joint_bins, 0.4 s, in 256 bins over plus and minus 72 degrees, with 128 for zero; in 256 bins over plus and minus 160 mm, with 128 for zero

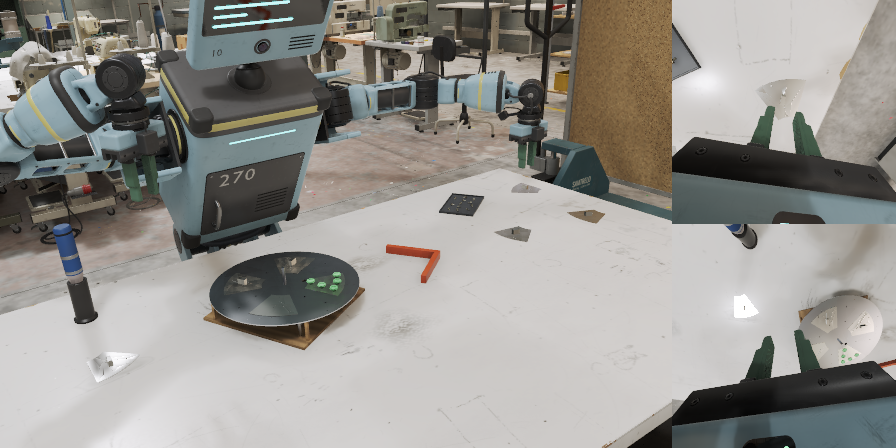R joints 145 72 -77 127 -62 112 34, 350 -328 291, 0 1 -100, -46 89 1, 30. L joints 135 101 -103 62 -92 89 141, 265 801 82, 0 0 -100, 0 100 0, 27. Torso joints 339. Base. Camera 1423 -567 645, -79 47 -39, 53 84 -6

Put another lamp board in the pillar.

132 128 125 127 129 128 128 69 124 128 126 128 132 123 128 62 125 128 128 128
